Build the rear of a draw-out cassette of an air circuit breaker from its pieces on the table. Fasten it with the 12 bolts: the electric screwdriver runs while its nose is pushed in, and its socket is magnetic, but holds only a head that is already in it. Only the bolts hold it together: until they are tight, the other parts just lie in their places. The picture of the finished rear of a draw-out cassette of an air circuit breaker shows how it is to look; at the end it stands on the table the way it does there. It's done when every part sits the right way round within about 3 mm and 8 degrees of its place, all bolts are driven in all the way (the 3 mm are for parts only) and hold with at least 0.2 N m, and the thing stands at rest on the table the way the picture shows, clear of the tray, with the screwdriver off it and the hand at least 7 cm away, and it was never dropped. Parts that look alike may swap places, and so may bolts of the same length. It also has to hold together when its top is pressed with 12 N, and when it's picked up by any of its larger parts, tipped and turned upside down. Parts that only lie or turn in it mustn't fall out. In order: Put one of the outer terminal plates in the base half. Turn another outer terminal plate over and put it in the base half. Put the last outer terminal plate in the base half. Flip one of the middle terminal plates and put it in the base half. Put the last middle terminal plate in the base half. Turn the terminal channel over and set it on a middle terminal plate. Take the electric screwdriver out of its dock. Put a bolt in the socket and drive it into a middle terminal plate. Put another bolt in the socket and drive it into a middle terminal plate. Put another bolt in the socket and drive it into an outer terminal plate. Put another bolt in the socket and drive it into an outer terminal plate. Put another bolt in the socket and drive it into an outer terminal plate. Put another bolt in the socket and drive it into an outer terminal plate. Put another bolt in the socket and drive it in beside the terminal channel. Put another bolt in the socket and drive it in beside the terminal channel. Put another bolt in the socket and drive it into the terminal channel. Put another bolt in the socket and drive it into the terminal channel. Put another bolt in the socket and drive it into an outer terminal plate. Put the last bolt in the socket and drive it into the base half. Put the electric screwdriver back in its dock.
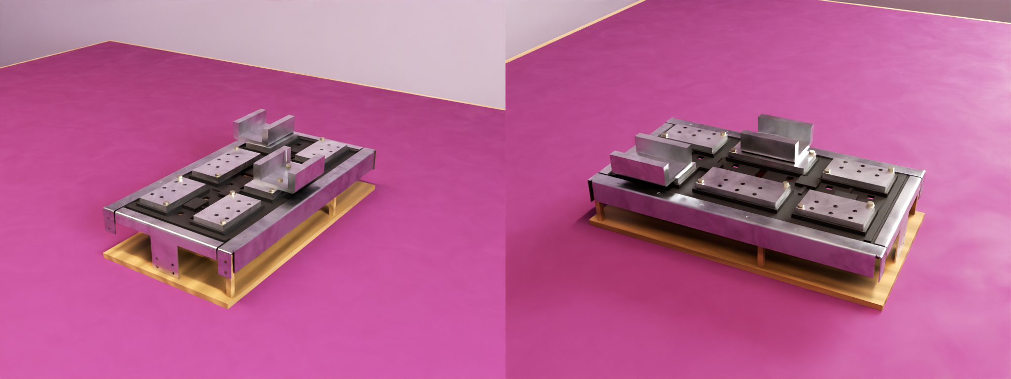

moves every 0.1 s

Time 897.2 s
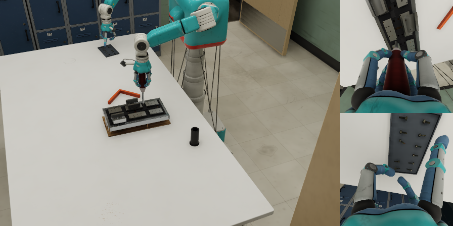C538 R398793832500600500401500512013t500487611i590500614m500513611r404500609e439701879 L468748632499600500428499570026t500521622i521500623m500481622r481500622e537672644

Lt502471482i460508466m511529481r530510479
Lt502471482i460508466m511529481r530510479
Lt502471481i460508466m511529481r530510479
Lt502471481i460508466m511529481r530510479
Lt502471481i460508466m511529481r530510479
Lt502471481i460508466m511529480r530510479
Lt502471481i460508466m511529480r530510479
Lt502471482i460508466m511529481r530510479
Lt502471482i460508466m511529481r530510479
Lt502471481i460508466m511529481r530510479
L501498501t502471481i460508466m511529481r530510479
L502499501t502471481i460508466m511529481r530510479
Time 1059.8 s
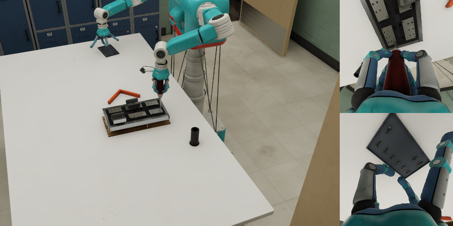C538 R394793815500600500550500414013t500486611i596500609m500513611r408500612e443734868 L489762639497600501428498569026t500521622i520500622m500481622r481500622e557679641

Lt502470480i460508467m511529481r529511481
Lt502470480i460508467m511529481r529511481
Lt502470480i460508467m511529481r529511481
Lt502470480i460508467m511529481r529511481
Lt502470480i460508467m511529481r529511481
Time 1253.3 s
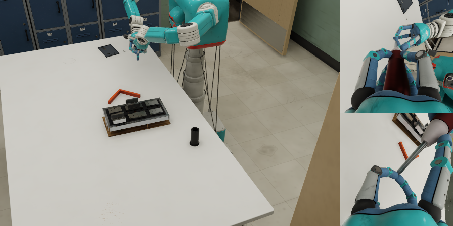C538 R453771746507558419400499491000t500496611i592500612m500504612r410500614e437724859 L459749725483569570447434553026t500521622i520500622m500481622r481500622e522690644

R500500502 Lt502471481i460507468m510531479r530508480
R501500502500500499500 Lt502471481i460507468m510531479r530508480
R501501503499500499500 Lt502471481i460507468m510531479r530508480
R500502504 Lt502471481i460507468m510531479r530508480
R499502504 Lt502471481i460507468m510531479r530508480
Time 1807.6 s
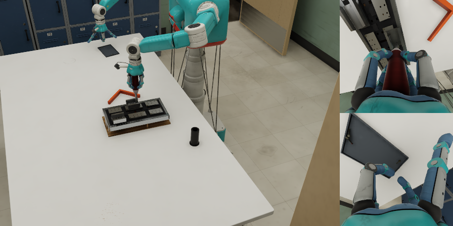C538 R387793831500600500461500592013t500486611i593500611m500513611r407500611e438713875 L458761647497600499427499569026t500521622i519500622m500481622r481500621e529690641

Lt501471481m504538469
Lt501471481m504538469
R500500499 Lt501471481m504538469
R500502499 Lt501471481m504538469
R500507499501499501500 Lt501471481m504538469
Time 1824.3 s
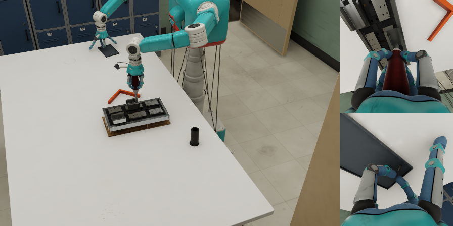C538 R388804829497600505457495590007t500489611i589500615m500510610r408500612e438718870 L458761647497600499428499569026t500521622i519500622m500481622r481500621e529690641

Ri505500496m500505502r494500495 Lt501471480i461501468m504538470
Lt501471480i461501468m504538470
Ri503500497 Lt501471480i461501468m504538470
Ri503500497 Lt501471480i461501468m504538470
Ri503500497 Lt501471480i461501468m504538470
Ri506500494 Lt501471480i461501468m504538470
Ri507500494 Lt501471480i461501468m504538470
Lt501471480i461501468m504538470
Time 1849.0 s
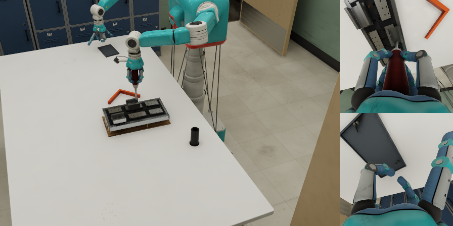C538 R385793828500600500429500570012t500487611i596500608m500513611r404500609e437713872 L458753647498600500428499569026t500521622i519500622m500481622r481500622e531687641

R501504500501498501500 Lt501471481i461501469m503539467r536501471
R501508500501497501500 Lt501471481i461501470m503539467r536501472
R501512501501497502500 Lt501471481i461501470m503539467r536501472
R501515500501496502500 Lt501471481i461501469m503539467r536501471
R501516500502495502500 Lt501471481i461501469m503539467r536501471
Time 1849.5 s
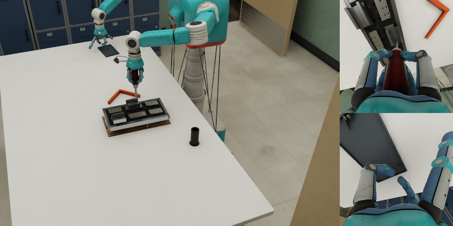C538 R386800828497600502425496566012t500487611i596500608m500513611r404500609e438716870 L458753647498600499428499569026t500521622i519500622m500481622r481500622e531687641

R501515500502496502500 Lt501471481i461501469m503539467r536501472
R501512501 Lt501471481i461501469m503539467r536501472
R501508501500499501500 Lt501471481i461501469m503539467r536501472
R501505501 Lt501471481i461501469m503539467r536501472
R501503500 Lt501471481i461501469m503539467r536501472
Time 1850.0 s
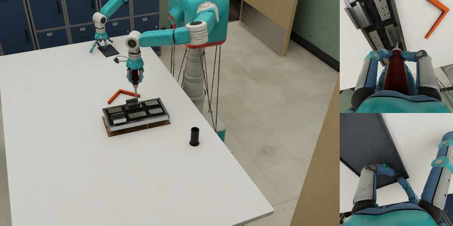C538 R386806828495600503423494563012t500487611i596500608m500513611r404500609e438720868 L458753647498600500428499569026t500521622i519500622m500481622r481500622e531687641

R500501500 Lt501471481i461501469m503539467r536501472
Lt501471481i461501469m503539467r536501472
Lt501471481i461501469m503539467r536501472
Lt501471481i461501469m503539467r536501472
Lt501471481i461501469m503539467r536501472
Lt501471481i461501469m503539467r536501472
Lt501471481i461501469m503539467r536501472
Lt501471481i461501469m503539467r536501472
R501499500 Lt501471481i461501469m503539467r536501472
R501501500 Lt501471481i461501469m503539467r536501472
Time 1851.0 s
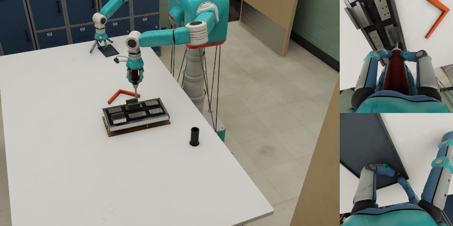C538 R385807828495600503423494563012t500487611i596500608m500513611r404500609e438720868 L458753647498600500428499569026t500521622i519500622m500481622r481500622e531687641

R501503501 Lt501471481i461501469m503539467r536501472
R501503501 Lt501471481i461501469m503539467r536501472
R501503501 Lt501471481i461501469m503539467r536501472
Rm500501501 Lt501471481i461501469m503539467r536501472
Rm500502501 Lt501471481i461501469m503539467r536501472
Lt501471481i461501469m503539467r536501472
Lt501471481i461501469m503539467r536501472
Rt500498502m500502502 Lt501471481i461501469m503539467r536501472
Rm500503502 Lt501471481i461501469m503539467r536501472
Rt500498503 Lt501471481i461501469m503539467r536501472
Rm500503503 Lt501471481i461501469m503539467r536501472
Rt500497503 Lt501471481i461501469m503539467r536501472
Rm500503503 Lt501471481i461501469m503539467r536501472
Lt501471481i461501469m503539467r536501472
Rm500504503 Lt501471481i461501469m503539467r536501472
Lt501471481i461501469m503539467r536501472
Rt500496504 Lt501471481i461501469m503539467r536501472
Lt501471481i461501469m503539467r536501472
Lt501471481i461501469m503539467r536501472
Rm500505503 Lt501471481i461501469m503539467r536501472
Rt500495504 Lt501471481i461501469m503539467r536501472
Lt501471481i461501469m503539467r536501472
Lt501471481i461501469m503539467r536501472
Lt501471481i461501469m503539467r536501472
Lt501471481i461501469m503539467r536501472
Rt500494504m500506503 Lt501471481i461501469m503539467r536501472
Lt501471481i461501469m503539467r536501472
Lt501471481i461501469m503539467r536501472
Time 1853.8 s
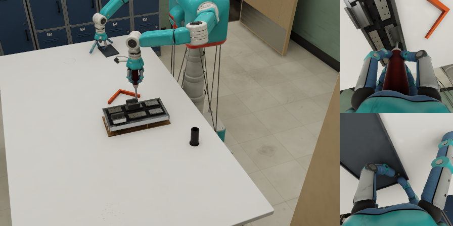C538 R385807828495600503423494563013t500487611i596500608m500513611r404500609e438721867 L458753647498600500428499569026t500521622i519500622m500481622r481500622e531687641

Lt501471481i461501469m503539467r536501472
Lt501471481i461501469m503539467r536501472
Lt501471481i461501469m503539467r536501472
Rt500495504 Lt501471481i461501469m503539467r536501472
Lt501471481i461501469m503539467r536501472
Lt501471481i461501469m503539467r536501472
Lt501471481i461501469m503539467r536501472
Lt501471481i461501469m503539467r536501472
Lt501471481i461501469m503539467r536501472
Lt501471481i461501469m503539467r536501472
Lt501471481i461501469m503539467r536501472
Lt501471481i461501469m503539467r536501472
Lt501471481i461501469m503539467r536501472
Lt501471481i461501469m503539467r536501472
Lt501471481i461501469m503539467r536501472
Rt500503502m500497502 Lt501471481i461501469m503539467r536501472
Rt500504501m500496501 Lt501471481i461501469m503539467r536501472
Rt500505500m500495500 Lt501471481i461501469m503539467r536501472
Rt500505500m500494499 Lt501471481i461501469m503539467r536501472
R502502502t500504501m500495500 Lt501471481i461501469m503539467r536501472
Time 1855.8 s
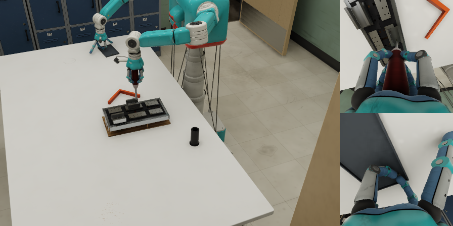C538 R385807828495600503423494563000t500494610i596500608m500507611r404500609e438721867 L458753647498600500428499569026t500521622i519500622m500481622r481500622e531687641

R502501502t500504501m500495500 Lt501471481i461501469m503539467r536501472
Rt500501499m500496497 Lt501471481i461501469m503539467r536501472
Rt500501498i497500502m500495496r501500501 Lt501471481i461501469m503539467r536501472
Ri497500503 Lt501471481i461501469m503539467r536501472
Ri496500503m500496497r502500501 Lt501471481i461501469m503539467r536501472
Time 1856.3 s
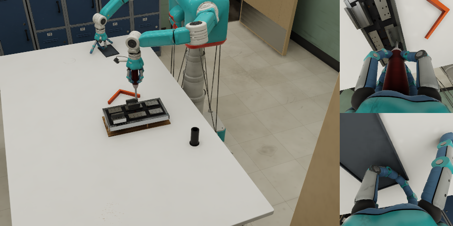C538 R385807828495600503423494563000t500494610i594500610m500506610r405500610e438721867 L458753647498600500428499569026t500521622i519500622m500481622r481500622e531687641

Rm500497498 Lt501471481i461501469m503539467r536501472
Rr501500501 Lt501471481i461501469m503539467r536501472
R502500501i499500501r502500502 Lt501471481i461501469m503539467r536501472
R502498501 Lt501471481i461501469m503539467r536501472
R501496501r502500501 Lt501471481i461501469m503539467r536501472
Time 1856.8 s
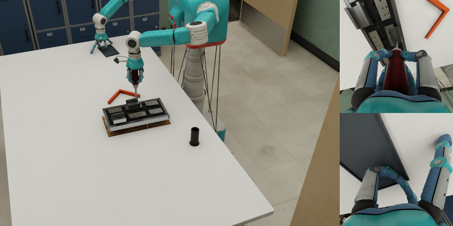C538 R385807828495600503423494563000t500494610i592500612m500506610r408500612e438721868 L458753647498600500428499569026t500521622i519500622m500481622r481500622e531687641

R501492501t500503499m500496498 Lt501471481i461501469m503539467r536501472
R501490500t500503498i499500501m500495497r501500500 Lt501471481i461501469m503539467r536501472
R500492500t500504498i498500501m500494496r501500501 Lt501471481i461501469m503539467r536501472
R500495500t500505497m500493495r502500502 Lt501471481i461501469m503539467r536501472
Rt500505496m500492494 Lt501471481i461501469m503539467r536501472
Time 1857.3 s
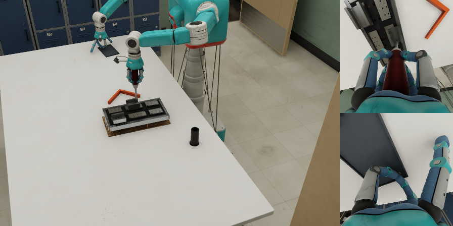C538 R385804828495600503423494563000t500495610i589500614m500506611r410500613e438719868 L458753647498600499428499569026t500521622i519500622m500481622r481500622e531687641

R501497501t500506495i499500501m500491493r502500502 Lt501471481i461501469m503539467r536501472
Ri499500501m500490492r502500501 Lt501471481i461501469m503539467r536501472
Rt500507495i498500502m500489492r501500500 Lt501471481i461501469m503539467r536501472
Rt500507494m500488491 Lt501471481i461501469m503539467r536501472
Ri498500501m500488490r501500501 Lt501471481i461501469m503539467r536501472
Rt500508493i499500500m500487489r502500502 Lt501471481i461501469m503539467r536501472
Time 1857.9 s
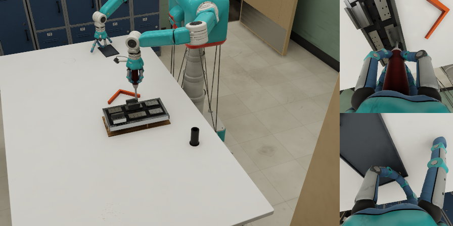C538 R385804828495600503423494563000t500495610i587500616m500506611r412500615e438719869 L458753647498600500428499569026t500521622i519500622m500481622r481500622e531687641

Rt500509493m500486489r503500502 Lt501471481i461501469m503539467r536501472
Rt500509492i498500501m500485488 Lt501471481i461501469m503539467r536501472
Rt500510492m500485487 Lt501471481i461501469m503539467r536501472
Rt500510491m500484486r501500501 Lt501471481i461501469m503539467r536501472
Rt500511490i498500502m500484485r502500501 Lt501471481i461501469m503539467r536501472
Rm500483485 Lt501471481i461501469m503539467r536501472
Rt500512489i498500501m500482483r502500501 Lt501471481i461501469m503539467r536501472
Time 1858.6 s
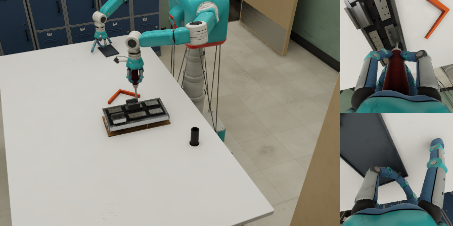C538 R385804828495600503423494563000t500495610i584500618m500505611r417500618e438719869 L458753647498600500428499569026t500521622i519500622m500481622r481500622e531687641

Rr501500501 Lt501471481i461501469m503539467r536501472
Rm500481482r501500501 Lt501471481i461501469m503539467r536501472
Rt500513488i498500501m500480481r502500501 Lt501471481i461501469m503539467r536501472
Rt500513487m500480480 Lt501471481i461501469m503539467r536501472
Ri498500501r502500501 Lt501471481i461501469m503539467r536501472
Rt500514487i498500501m500479479 Lt501471481i461501469m503539467r536501472
Rt500514486i498500501m500479478r502500501 Lt501471481i461501469m503539467r536501472
Lt501471481i461501469m503539467r536501472
Ri498500501m500478478 Lt501471481i461501469m503539467r536501472
Rt500515485m500478477r502500501 Lt501471481i461501469m503539467r536501472
Ri498500501m500477476 Lt501471481i461501469m503539467r536501472
Lt501471481i461501469m503539467r536501472
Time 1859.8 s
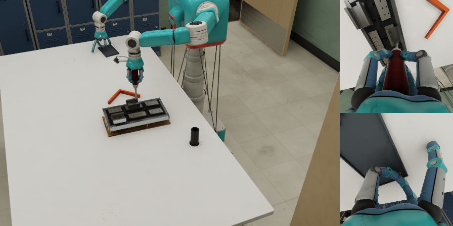C538 R385804828495600503423494563000t500496610i578500620m500505611r421500620e438719869 L458753647498600499428499569026t500521622i519500622m500481622r481500622e531687641

Rt500515484m500477475r502500501 Lt501471481i461501469m503539467r536501472
Rt500514486m500478478 Lt501471481i461501469m503539467r536501472
Rt500512488m500481482r501500500 Lt501471481i461501469m503539467r536501472
Rt500510491i502500499m500484486r499500500 Lt501471481i461501469m503539467r536501472
Rt500507493i503500498m500488490r497500499 Lt501471481i461501469m503539467r536501472
Rt500506495i505500497m500491493r495500498 Lt501471481i461501469m503539467r536501472
Ri506500497m500490492r495500497 Lt501471481i461501469m503539467r536501472
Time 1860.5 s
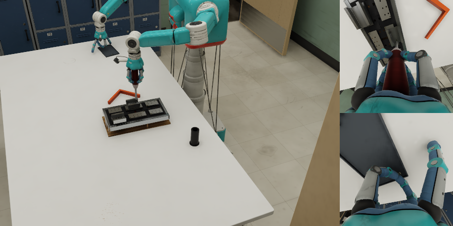C538 R385804828495600503423494563000t500496610i580500619m500505611r418500619e438719869 L458753647498600500428499569026t500521622i519500622m500481622r481500622e531687641

Rt500505495m500492493 Lt501471481i461501469m503539467r536501472
Rt500503497i504500498m500496497r496500497 Lt501471481i461501469m503539467r536501472
Rt500502498i504500497m500497498r496500497 Lt501471481i461501469m503539467r536501472
Ri504500497r495500497 Lt501471481i461501469m503539467r536501472
Ri504500497r496500497 Lt501471481i461501469m503539467r536501472
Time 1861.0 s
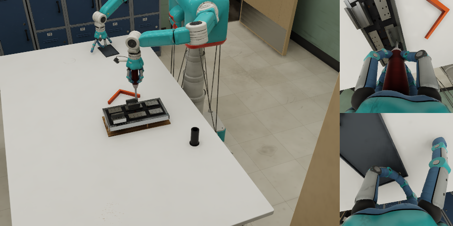C538 R385804828495600503423494563000t500496610i587500615m500505610r412500615e438719869 L458753647498600500428499569026t500521622i519500622m500481622r481500622e531687641

Rt500503498i503500498m500496498 Lt501471481i461501469m503539467r536501472
Rr497500498 Lt501471481i461501469m503539467r536501472
Lt501471481i461501469m503539467r536501472
Rt500504497 Lt501471481i461501469m503539467r536501472
Ri501500500 Lt501471481i461501469m503539467r536501472
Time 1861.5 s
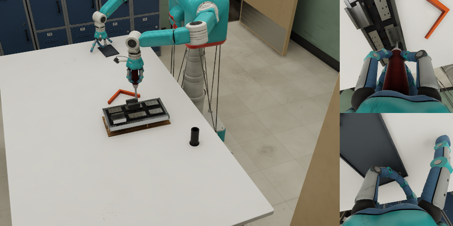C538 R385804828495600503423494563000t500496610i590500613m500504611r409500613e438719869 L458753647498600499428499569026t500521622i519500622m500481622r481500622e531687641

Rt500503498 Lt501471481i461501469m503539467r536501472
Lt501471481i461501469m503539467r536501472
Ri501500499m500495496 Lt501471481i461501469m503539467r536501472
Lt501471481i461501469m503539467r536501472
Lt501471481i461501469m503539467r536501472
Ri502500498 Lt501471481i461501469m503539467r536501472
Lt501471481i461501469m503539467r536501472
Lt501471481i461501469m503539467r536501472
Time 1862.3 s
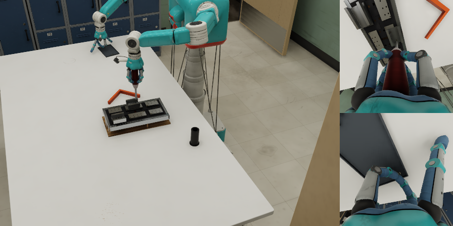C538 R385804828495600503423494563000t500496611i589500614m500504611r409500613e438719869 L458753647498600500428499569026t500521622i519500622m500481622r481500622e531687641

Lt501471481i461502469m503539467r536501472
Lt501471481i461502469m503539467r536501472
Lt501471481i461502469m503539467r536501472
Lt501471481i461502469m503539467r536501472
Lt501471481i461502469m503539467r536501472
Li461502469m503539466r536501472
Li461502469m503539466r536501472
Lt501471481i461502469m503539467r536501472
Lt501471481i461502469m503539467r536501472
Lt501471481i461502469m503539467r536501472
Lt501471481i461502469m503539467r536501472
Lt501471481i461502469m503539467r536501472
Lt501471481i461502469m503539467r536501472
Lt501471481i461502469m503539467r536501472
Lt501471481i461502469m503539467r536502472
Lt501471481i461502469m503539467r536502472
Lt501471481i461502469m503539467r536502472
Lt501471481i461502469m503539467r536502472
Lt501471481i461502469m503539467r536502472
Lt501471481i461502469m503539467r536502472
R501497500 Lt501471481i461502469m503539467r536502472
R501494500 Lt501471481i461502469m503539467r536502472
R501491500i503500497r499500499 Lt501471481i461502469m503539467r536502472
R501490501i503500498 Lt501471481i461502469m503539467r536502472
R501492501i502500498r500500499 Lt501471481i461502469m503539467r536502472
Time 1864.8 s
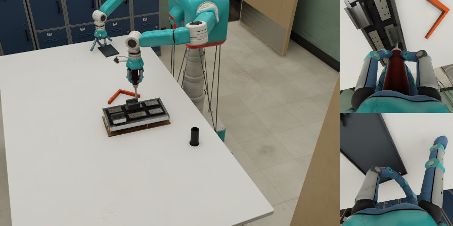C538 R385801828495600503423494563000t500496611i589500615m500504611r409500613e438717870 L458753647498600500428499569026t500521622i519500622m500481622r481500622e531687641

Ri502500499r500500499 Lt501471481i461502469m503539467r536502472
Ri500500499r500500499 Lt501471481i461502469m503539467r536502472
Ri499500500r499500500 Lt501471481i461502469m503539467r536502472
Ri498500501r499500499 Lt501471481i461502469m503539467r536502472
Ri494500504m500495497r499500499 Lt501471481i461502469m503539467r536502472
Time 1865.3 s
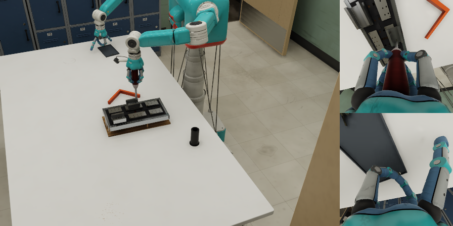C538 R386801828495600503423494563000t500496611i588500615m500504611r412500616e438717870 L458753647498600500428499569026t500521622i519500622m500481622r481500622e531687641

Rm500496497r501500500 Lt501471481i461502469m503539467r536502472
Ri495500503r503500502 Lt501471481i461502469m503539467r536502472
Rr504500502 Li461502469m503539467r536502472
Rr504500502 Li461502469m503539467r536502472
Li461502469m503539467r536502472
R501498500i501500500 Li461502469m503539467r536502472
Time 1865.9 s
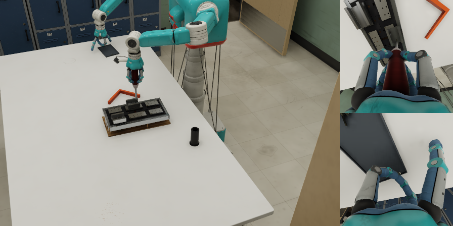C538 R386801828495600503423494563000t500496611i582500619m500504611r417500618e438717870 L458753647498600500428499569026t500521622i519500622m500481622r481500622e531687641

R502496498499499500500 L502494500i461502469m503539467r536502472
R505493496498498500500i501500499 L502491501i461502469m503539467r536502472
R509489492496498500500r499500500 L501488506502501500500i461502469m503539467r536502472
R513485486494497500500 L501486513504501501500i461502469m503539467r536502472
R517482481492495500500 L501487523507502502500i461502469m503539467r536502472
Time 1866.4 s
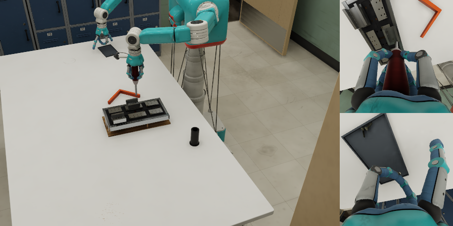C538 R390796823495600496420499560000t500496611i583500618m500504611r416500618e438715873 L458748651497600504428496570026t500521622i519500622m500481622r481500622e531686641

R519481479491494500500 L501489532509503502500t501470480i461502469m503539467r536502472
R520481478490494500500 L501492539512504503500t501470480i461502469m503539467r536502472
R520482477490494500500 L501496543514504504500i461502469m503539467r536502472
R521482477490494500500 L502497545514504504500t501471481i461502469m503539467r536502472
R521483477490494501500 L502497547514504504500t501471481i461502469m503539467r536502472e500501500
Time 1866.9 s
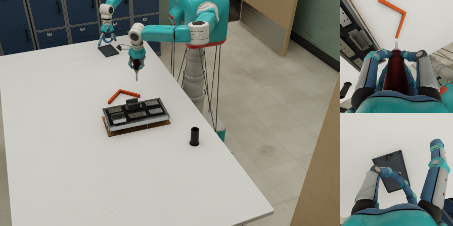C538 R400787809496597477413508549000t500496611i583500618m500504611r416500618e440711879 L459746674493596527435475571026t500521622i519500622m500481622r481500622e532686641

R521485478490494501500 L502498548514504505500i461502469m503539467r536502472
R521486478490494501500 L502498548515504505500i461502469m503539467r536502472
R522486478490495502500 L502498547515504505500t501470480i461502469m503539467r536502472
R522488478490495502500 L502498547514504505500t501471480i461502469m503539467r536502472
R522489479489494502500 L501497548514504505500i461502469m503539467r536502472
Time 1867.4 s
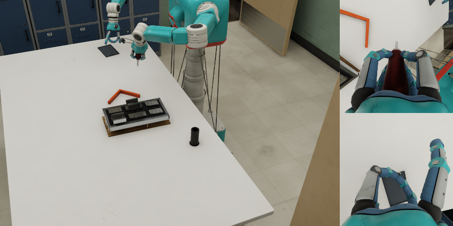C538 R412780797496591459408513538000t500496611i583500618m500504611r416500618e441712883 L459746701488584553443451566026t500521622i519500622m500481622r481500622e531690641

R522490479489494502500 L500498548514503506500t501471481i461502469m503539467r536502472
R522492478490494502500 L500498544513503506500t501471481i461502469m503539467r536502472
R523493476490495502500 L502499540511503505500t501471481i461502469m503539467r536502472e489510503
R523494476490495503500 L501501532508502503500t501471481i461502469m503539467r536502472
R523494477490495503500 L500503523505501502500t501471481i461502469m503539467r536502472
